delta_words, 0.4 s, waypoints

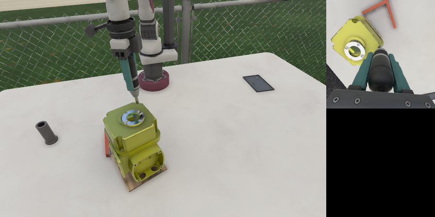R -101 292 460, 3 100 0, 21 0 98, 35. Camera 561, -2 65 76, 100 4 0

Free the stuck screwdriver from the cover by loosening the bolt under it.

R right 2 down 2 away 3 tipnear 4 tipleft 2 close 9
